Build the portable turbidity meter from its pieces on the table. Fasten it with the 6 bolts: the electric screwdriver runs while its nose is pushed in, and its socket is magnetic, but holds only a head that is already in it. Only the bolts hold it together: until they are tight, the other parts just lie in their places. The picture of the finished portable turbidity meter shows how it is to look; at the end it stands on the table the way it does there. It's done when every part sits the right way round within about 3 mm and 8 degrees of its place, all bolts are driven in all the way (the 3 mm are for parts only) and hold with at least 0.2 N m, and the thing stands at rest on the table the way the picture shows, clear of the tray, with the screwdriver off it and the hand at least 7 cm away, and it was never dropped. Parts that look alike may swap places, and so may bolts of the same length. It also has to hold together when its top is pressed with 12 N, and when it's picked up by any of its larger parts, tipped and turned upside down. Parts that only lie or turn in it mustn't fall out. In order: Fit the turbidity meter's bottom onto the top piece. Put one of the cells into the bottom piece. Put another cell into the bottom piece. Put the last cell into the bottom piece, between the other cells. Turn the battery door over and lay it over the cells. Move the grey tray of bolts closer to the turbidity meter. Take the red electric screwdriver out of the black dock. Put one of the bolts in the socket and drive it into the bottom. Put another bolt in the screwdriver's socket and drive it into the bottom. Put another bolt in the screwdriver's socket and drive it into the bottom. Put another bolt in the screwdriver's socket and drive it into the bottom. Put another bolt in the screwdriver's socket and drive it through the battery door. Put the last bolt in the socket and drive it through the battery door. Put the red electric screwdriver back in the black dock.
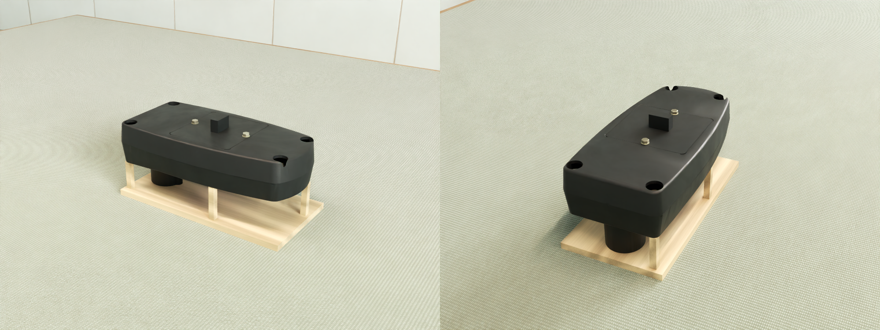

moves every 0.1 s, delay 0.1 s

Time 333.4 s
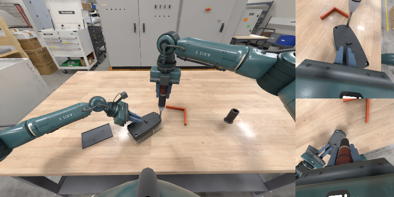C539 R513576345500600503599501483034e578527307 L488606343579560513518499402012e389570286 E500539

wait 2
Re499527503 Le509528491
hold
R501508502
hold
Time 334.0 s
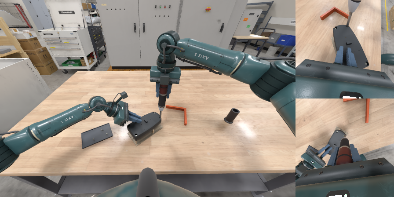C539 R513575345500600503599501483034e578533308 L488606343579560513517499402012e391576284 E500539

hold
hold
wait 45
R500505501
R500500501
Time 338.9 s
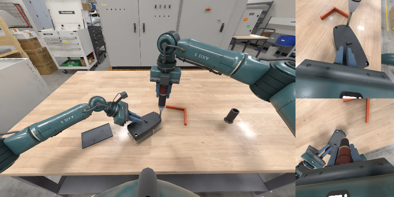C539 R513575345499600503599501483034e578533308 L488606343579560513518499402012e391576284 E500539

R500492501
R500483501
R497474496e498477497 L499506499
R490472487 L498499498
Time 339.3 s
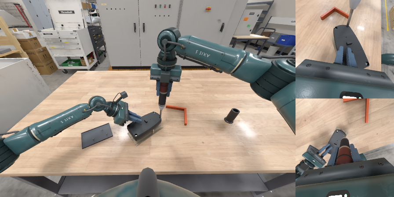C539 R513572345499600503598501483034e577531307 L488606343579560513517499402012e391576284 E500539

R483476479e493480498 L494490498494496503503
R476480472e490476498 L486480497484488504503
R473484468 L478478496476481506495
R471487467e484484499 L475484497472476508500
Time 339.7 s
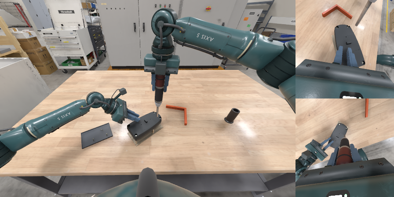C539 R506561337499600503599501483034e575521306 L485602342575565512526488404015e389572284 E500539

R471490468 L476491498472472509500
R471490468500501500500 L475495498473470510500
R470490467 L475498498474469510500
R469493466 L476501499475468510500
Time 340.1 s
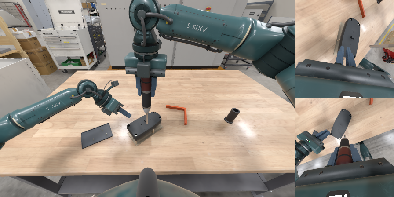C539 R494556323500600503598501482034e567515306 L474597341561579510563460433008e386564286 E500539

R470495467 L475504500477466510500
R472498468 L474505499480465510500
R477500474 L474507498482464511500
R485502483 L474508499483464511500
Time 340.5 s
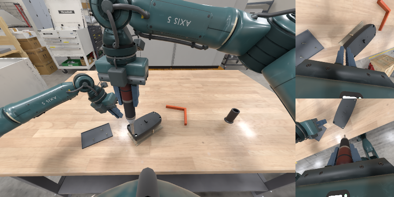C539 R481555308500600503598501482034e556512306 L462598340543590508590458488008e385560286 E500539

R493502491 L474510500485463511500
L474513500487462512500
L474518499489462512500
L473524499491461512500
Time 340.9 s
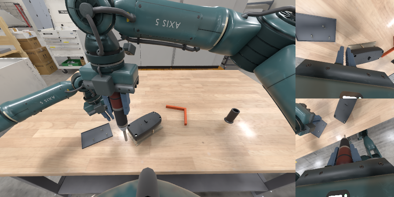C539 R476556303500600503598501482034e552511306 L451602339523597505585477547008e384558286 E500539

L474530500493462511500
L477535500495466510500
L482534499497473509500
L488526499498483506500e501504499
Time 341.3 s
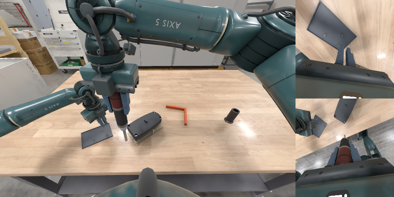C539 R476556304500600503598501482034e552511306 L440615338505600502549496587008e384561285 E500539

L493515499499491503500
L497506500
L500502499
L501500499500500500500
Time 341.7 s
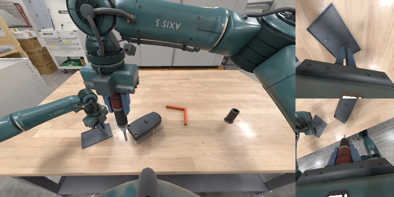C539 R476556304500600503598501482034e552511306 L437622338499600500534500594008e385562285 E500539

hold
L500499500
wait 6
L500501500
L500503501501502501500
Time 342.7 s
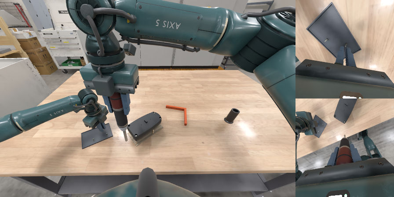C539 R476556304500600503598501482034e552511306 L437622338499600500534500594008e385562285 E500539

L500504501501504501500
L500505501500504501500
L499506502500503501500
L500506501500503501500
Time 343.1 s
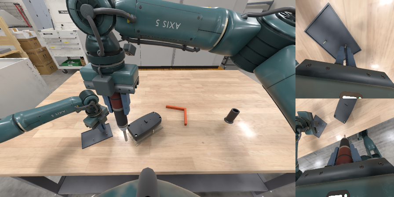C539 R476556304500600503598501482034e552511306 L437624338497600501538500593008e385563285 E500539

L500506500
L500506500
L499505500
L500500500
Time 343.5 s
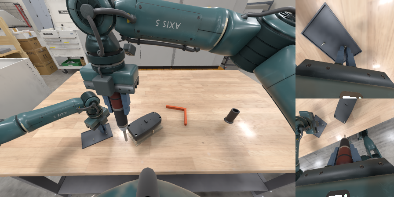C539 R476556304500600503598501482034e552511306 L437626339497600501540500592008e386564286 E500539

hold
hold
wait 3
L500500500500500500492
hold
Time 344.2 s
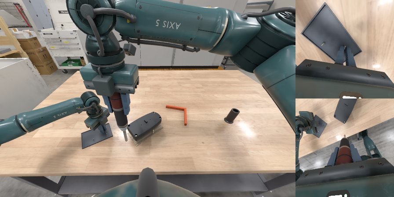C539 R476556304500600503598501482034e552511306 L437626338497600501540500592008e386564286 E500539

hold
hold
hold
hold
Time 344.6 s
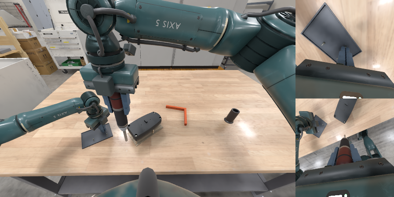C539 R476556304500600503598501482034e552511306 L437626339497600501540500592002e386564286 E500539

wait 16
L500500499500500500509
L500497499500501500500
L499492499500502499500
L496488499499508495500
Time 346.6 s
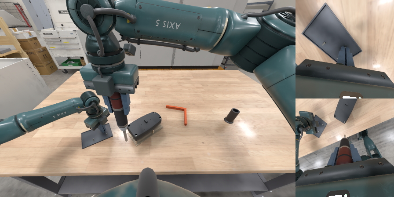C539 R476556304500600503598501482034e552511306 L436625338497600501541500591002e386563285 E500539

L491487498497517491500
L490487495497526486500
L493488491497531482500
L497490488499532481500
